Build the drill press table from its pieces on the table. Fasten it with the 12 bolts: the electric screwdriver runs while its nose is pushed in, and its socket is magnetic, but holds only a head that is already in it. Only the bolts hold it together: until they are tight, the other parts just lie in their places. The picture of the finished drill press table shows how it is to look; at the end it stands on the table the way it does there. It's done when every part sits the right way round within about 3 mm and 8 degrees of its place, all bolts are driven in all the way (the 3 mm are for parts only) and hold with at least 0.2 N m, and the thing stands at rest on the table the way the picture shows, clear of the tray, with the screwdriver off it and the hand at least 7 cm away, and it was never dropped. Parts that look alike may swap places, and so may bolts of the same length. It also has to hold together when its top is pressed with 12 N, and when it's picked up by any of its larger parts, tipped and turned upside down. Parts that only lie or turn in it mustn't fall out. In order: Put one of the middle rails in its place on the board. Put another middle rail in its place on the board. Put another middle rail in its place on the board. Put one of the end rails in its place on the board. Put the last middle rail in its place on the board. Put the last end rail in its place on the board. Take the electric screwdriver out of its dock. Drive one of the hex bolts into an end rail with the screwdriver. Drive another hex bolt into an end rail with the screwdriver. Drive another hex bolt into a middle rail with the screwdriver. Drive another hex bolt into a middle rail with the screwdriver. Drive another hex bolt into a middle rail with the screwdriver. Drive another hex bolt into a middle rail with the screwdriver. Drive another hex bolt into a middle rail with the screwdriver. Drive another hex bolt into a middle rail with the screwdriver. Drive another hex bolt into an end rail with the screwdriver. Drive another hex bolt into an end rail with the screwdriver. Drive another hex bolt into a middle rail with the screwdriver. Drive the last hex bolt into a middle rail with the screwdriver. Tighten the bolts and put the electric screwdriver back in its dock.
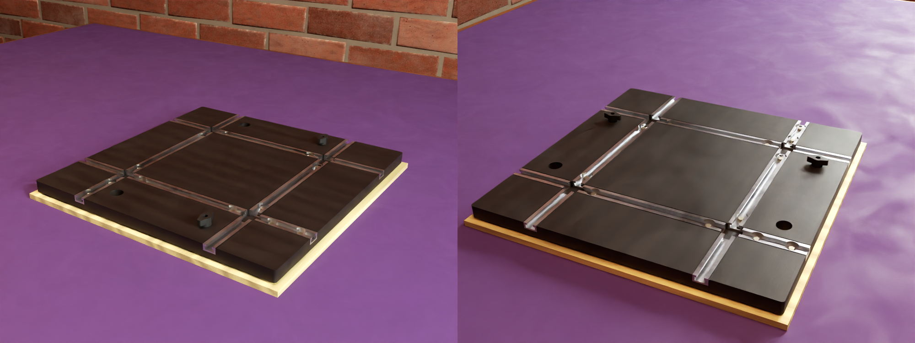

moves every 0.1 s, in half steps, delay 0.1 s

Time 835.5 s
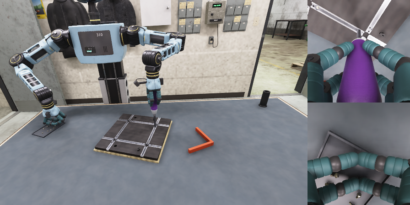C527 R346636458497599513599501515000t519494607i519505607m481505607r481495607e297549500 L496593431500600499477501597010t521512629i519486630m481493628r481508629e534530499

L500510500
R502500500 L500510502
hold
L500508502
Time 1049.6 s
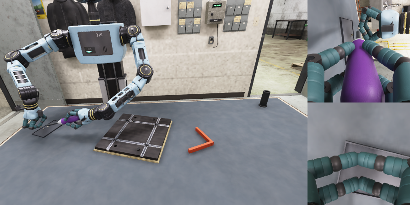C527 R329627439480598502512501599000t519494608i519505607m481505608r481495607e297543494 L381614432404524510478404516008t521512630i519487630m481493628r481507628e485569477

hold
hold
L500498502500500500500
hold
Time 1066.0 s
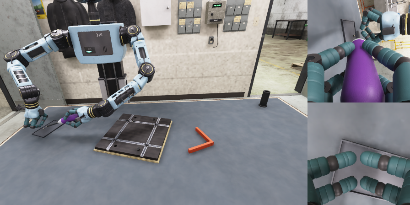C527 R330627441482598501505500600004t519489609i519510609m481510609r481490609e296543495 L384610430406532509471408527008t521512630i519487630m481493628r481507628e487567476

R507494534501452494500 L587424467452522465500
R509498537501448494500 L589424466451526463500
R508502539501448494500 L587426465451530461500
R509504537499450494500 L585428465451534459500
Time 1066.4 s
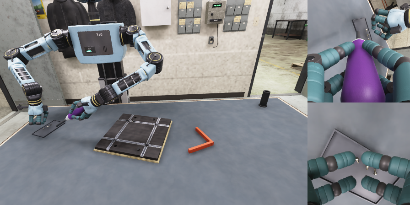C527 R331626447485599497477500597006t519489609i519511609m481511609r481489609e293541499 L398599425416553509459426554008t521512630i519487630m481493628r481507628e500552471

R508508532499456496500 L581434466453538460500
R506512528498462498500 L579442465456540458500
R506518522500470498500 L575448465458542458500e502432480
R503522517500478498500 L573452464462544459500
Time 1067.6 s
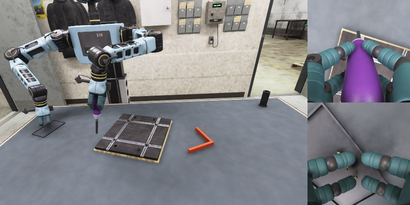C527 R332633453490599493447501585006t519489609i519511609m481511609r481489609e291540503 L435582407477597505502496600008t521512630i519488630m481494628r481507628e500524462

L544514476492540468500e464486484
L532524482495532474500
L521524488497520483500
L511524494498512491500
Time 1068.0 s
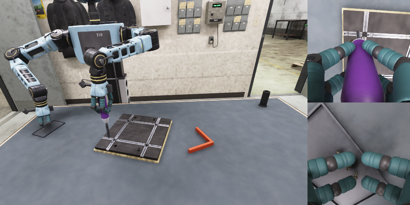C527 R332634453490599493447501585006t519489609i519511609m481511609r481489609e292540503 L442585403495600503524498597008t521512630i519488630m481494628r481507628e495522460

L508522500
L504516503
hold
L501502504
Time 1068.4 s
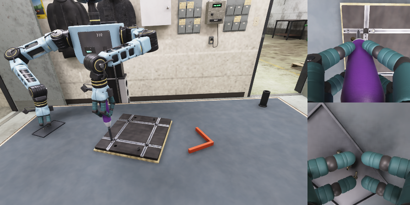C527 R332634453490599493447501585006t519489609i519511609m481511609r481489609e292540503 L443589402497600503527498596008t521512630i519488630m481494628r481507628e493523459

hold
hold
hold
hold
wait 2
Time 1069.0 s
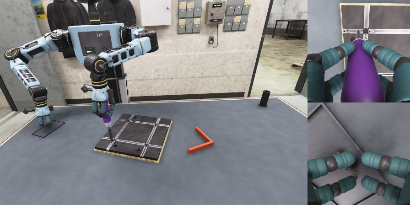C527 R332634453490599493447501585006t519489609i519511609m481511609r481489609e292541503 L443590403497600503527498596008t521512630i519488630m481494628r481507628e494523459

hold
hold
hold
hold
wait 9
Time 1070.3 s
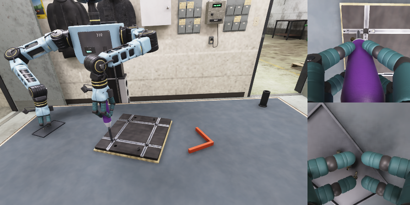C527 R332634453490599493447501585006t519489609i519511609m481511609r481489609e292541503 L443590403497600503527498596008t521512630i519488630m481494628r481507628e494523459

hold
hold
hold
hold
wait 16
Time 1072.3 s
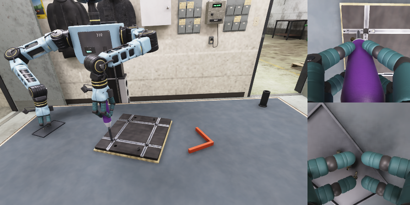C527 R332634453490599493447501585006t519489609i519511609m481511609r481489609e292541503 L443590403497600503527498596008t521512630i519488630m481494628r481507628e494523459

hold
hold
hold
hold
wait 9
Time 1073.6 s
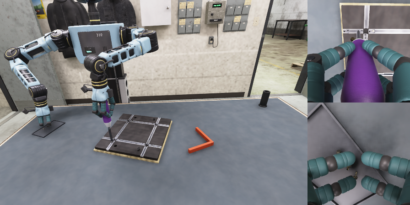C527 R332634453490599493447501585006t519489609i519511609m481511609r481489609e292541503 L443590403497600503527498596008t521512630i519488630m481494628r481507628e494523459

hold
hold
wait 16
R500500498 L502500502
R501500494500502500500 L502502502
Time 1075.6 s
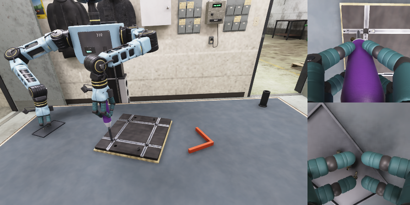C527 R332634453490599493448501585006t519489609i519511609m481511609r481489609e292541503 L443590403497600503527498596008t521512630i519488630m481494628r481507628e494523459

R501504494 L502506502
R501508496 L502506502
R500510500 L500504502
R500510502 L500502502
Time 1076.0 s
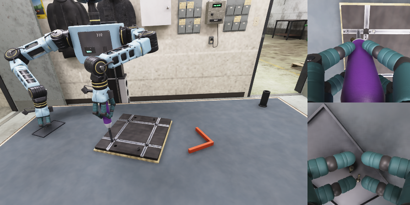C527 R332635452490599493448501586006t519489609i519511609m481511609r481489609e292541502 L443591402497600503527498596008t521512630i519488630m481494628r481507628e493524459

R502508502 L500502502
Rt500502500i500499500m500499500r500502500 L502502502
Rt500501499i500498498m500497498r500503498
Rt500502499i500497498m500496498r500503498 L502502502
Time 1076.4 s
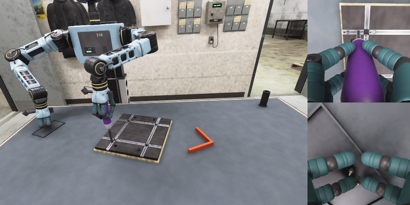C527 R332636452490599493448501586005t519490609i519510609m481510609r481490609e293542502 L443592402497600503527498596008t521512630i519488630m481494628r481507628e493524459

Rt500502499i500496498m500496498r500503498
L501504504
Rm500498499r500502499 L501506504
Rt500501500r500502499 L502508502
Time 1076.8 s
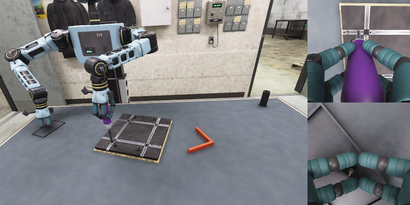C527 R332636452490599493448501586000t519492608i519507607m481507607r481492607e293542502 L443592403497600503527498596008t521512630i519488630m481494628r481506628e493524459

Ri500499500
Rt500501500m500498499r500502499 L502506502
Ri500498500 L502506502
Rt500501500r500502500 L502502502
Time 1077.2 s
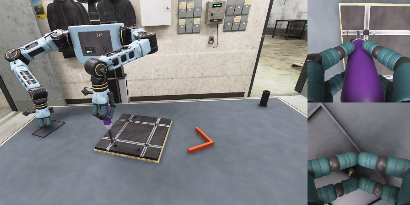C527 R332636452490599493448501586000t519492608i519506607m481506607r481494607e293542502 L443593403498600503527498596008t521512630i519488630m481494628r481506628e493525459

hold
hold
Rt500502499m500498499r500502499
Ri500498499m500498500
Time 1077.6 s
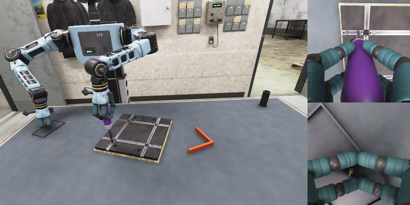C527 R332636452490599493448501586000t519492608i519506607m481506607r481494607e293542502 L443593403498600503527498596008t521512630i519488630m481494628r481506628e493525459

hold
hold
Rm500498499
hold
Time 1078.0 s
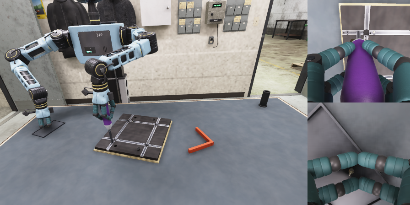C527 R332636452490599493448501586000t519493608i519506607m481505608r481494607e293542502 L443593403498600503527498596008t521512630i519488630m481494628r481506628e493525459

hold
hold
hold
hold
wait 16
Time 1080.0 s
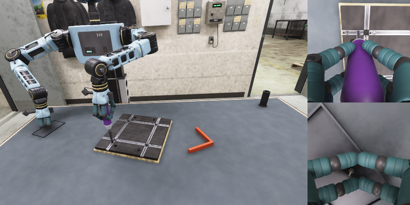C527 R332636452490599493448501586000t519493608i519506607m481505608r481494607e293542502 L443593403498600503527498596008t521512630i519488630m481494628r481506628e493525459

hold
hold
hold
hold
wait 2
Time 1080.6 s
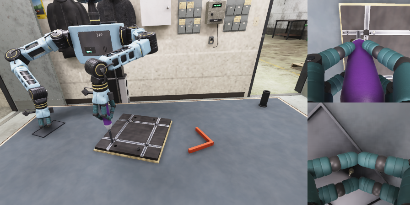C527 R332636452490599493448501586000t519493608i519506607m481505608r481494607e293542502 L443593403498600503527498596008t521512630i519488630m481494628r481506628e493525459

hold
hold
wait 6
R500500502t500503498i500495497m500495497r500505497 L502502500
R500502502t500506496i500492494m500492494r500508494 L502506502
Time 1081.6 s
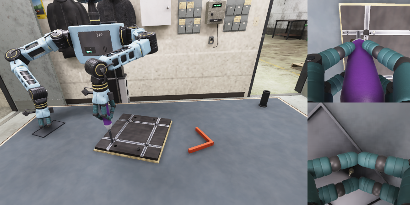C527 R332636452490599493448501586000t519493608i519506607m481505608r481494607e293542502 L443593403498600503527498596008t521512630i519488630m481494628r481506628e493525459

Rt500507495i500491493m500491493r500509493 L502508502
Rr500510493 L502510502
Ri500491494m500491493 L502510502
L502512502
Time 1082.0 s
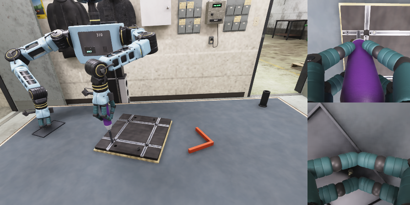C527 R332636452490599493448501586000t519494608i519505607m481505608r481495608e293542502 L443594403498600503527498596008t521512630i519488630m481494628r481506628e493525459

hold
hold
Ri500491493 L502510502
hold
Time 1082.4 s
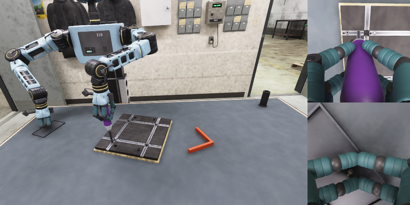C527 R332636452490599493448501586000t519494608i519505607m481505608r481495608e293542502 L443594403498600503527498596008t521512630i519488630m481494628r481506628e493525459

hold
hold
hold
R502494500
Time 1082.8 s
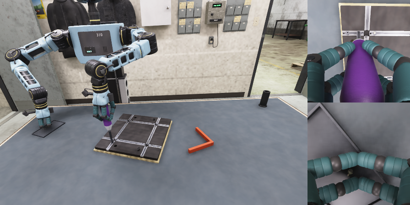C527 R332636452490599493448501586000t519494608i519505607m481505608r481495608e293542502 L443594403498600503527498596008t521512630i519488630m481494628r481506628e493526459

R502490500
R500484500m500490492
R500478502
R500474502 L504508503
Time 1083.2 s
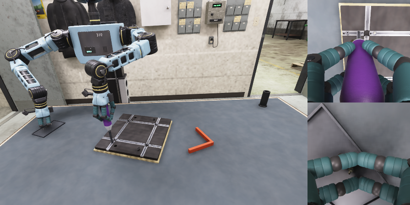C527 R332635452490599493448501586000t519494608i519505607m481505608r481495608e292542502 L443594403498600503527498596008t521512630i519488630m481494628r481506628e493526459

R502472502
R502472500
R502476500
hold
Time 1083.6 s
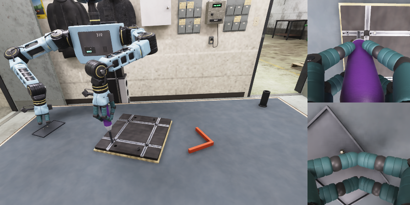C527 R332630452490599493448501586000t519494608i519505607m481505608r481495608e291540503 L443595403498600503527498596008t521512630i519488630m481494628r481506628e493526459

L502508500
hold
hold
hold
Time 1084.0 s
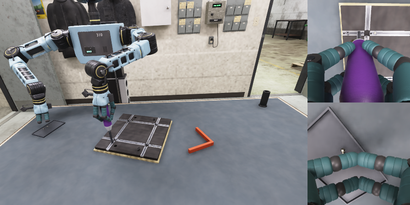C527 R332629452490599493448501586000t519494608i519505607m481505608r481495608e291539504 L443595402497600503527498596008t521512630i519488630m481494628r481506628e492526459

hold
hold
hold
hold
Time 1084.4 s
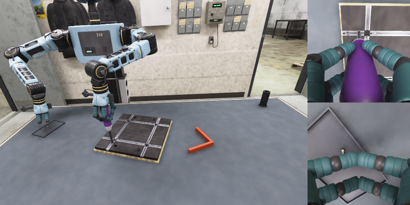C527 R332629452490599493448501586000t519494608i519505607m481505608r481495608e291539504 L443595402498600503527498596008t521512630i519488630m481494628r481506628e492526459

hold
hold
hold
hold
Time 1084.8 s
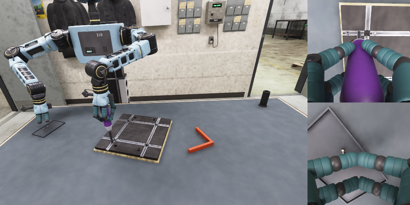C527 R332629452490599493448501586000t519494608i519505607m481505608r481495608e291539504 L443595402497600503527498596007t522511630i519487630m481495628r481507628e492526459

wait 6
Lt497490496i500517493m500511495r500489495
Lt497494497i500512495m500506497r500494497
Lt497496499i500508497m500502499r500497499
Lt497497499i500505498m500500499r500500501
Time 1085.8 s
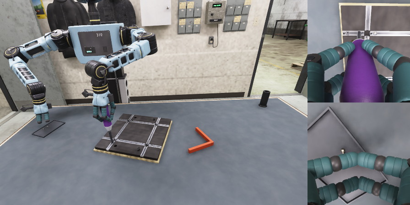C527 R332629452490599493448501586000t519494608i519505607m481505608r481495608e291539504 L443595402497600503527498596008t521512630i519487630m481494628r481507628e492526459

Lt497498500i500504499m500499501r500501501
Li500503499m500498501r500502501
Lt497499500i500502500m500497502r500503502
Li500501500r500504502
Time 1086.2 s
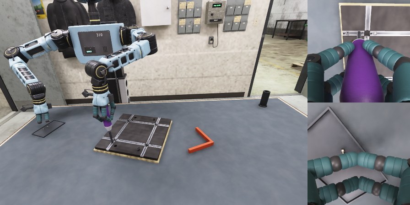C527 R332629452490599493448501586000t519494608i519505607m481505608r481495608e291539504 L443595402497600503527498596010t521513630i519486630m481493628r481507628e492526459

Lt497500500
Lm500496501r500505502
Li500501500
hold
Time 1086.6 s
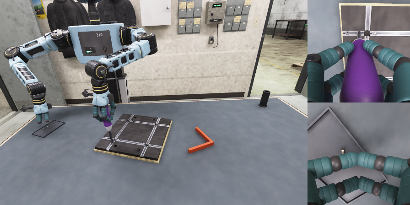C527 R332629452490599493448501586000t519494608i519505607m481505608r481495608e291539504 L443595402497600503527498596011t521513631i519486630m481492629r481508628e492526459

hold
L503502505m500496502
L503498505
L503496505
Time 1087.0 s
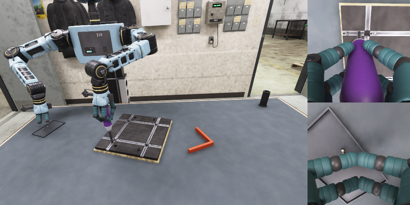C527 R332629452490599493448501586000t519494608i519505607m481505608r481495608e291539504 L443595402497600503527498596011t521513630i519486630m481492629r481508628e492526459

L501494504
Lr500505502
hold
L502500502498500498500
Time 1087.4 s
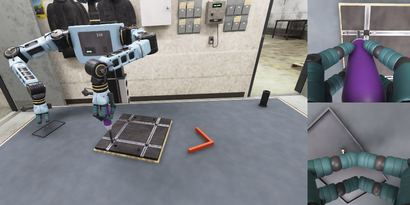C527 R332629452490599493448501586000t519494608i519505607m481505608r481495608e291539504 L443594403497600503527498596011t521513631i519486630m481490630r481509629e493525459

L501500504496500497500i500499500
L501500506496500497500
L501500506496500497500
L501500504495500497500
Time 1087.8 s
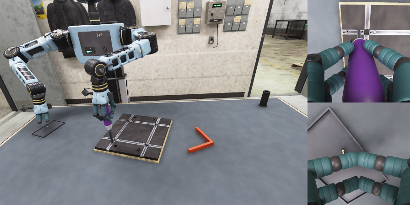C527 R332629452490599493448501586000t519494608i519505607m481505608r481495608e291539504 L443594403499600501527499596011t521514631i519486630m481489630r481509629e493525459

hold
L502504502i500501500r500503501
L502506502498500500500
L502510502
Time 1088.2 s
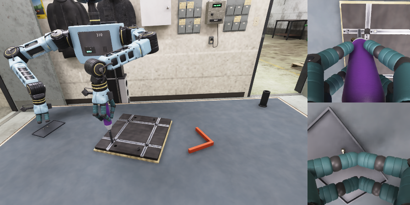C527 R332629452490599493448501586000t519494608i519505607m481505608r481495608e291539504 L443594403500600499527501596012t521514631i519486630m481488630r481510629e494525460

L502510502m500501500
hold
hold
hold
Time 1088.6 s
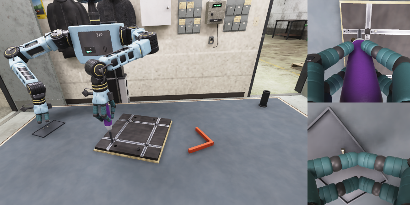C527 R332629452490599493448501586000t519494608i519505607m481505608r481495608e291539504 L443594403500600499527501596007t521509629i519486631m481489630r481516631e494525460

Lm500499500
Lt498502501
hold
hold
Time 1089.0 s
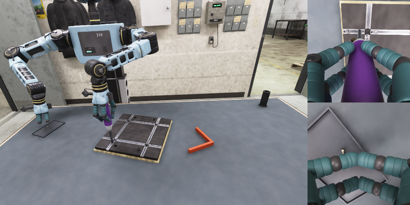C527 R332629452490599493448501586000t519494608i519505607m481505608r481495608e291539504 L443595403500600499527501596008t520510630i519486630m481488630r481516631e494525460

hold
hold
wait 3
Lt498498500i500507498m500507498r500490497
Lt498493497i500515494m500515494r500482493
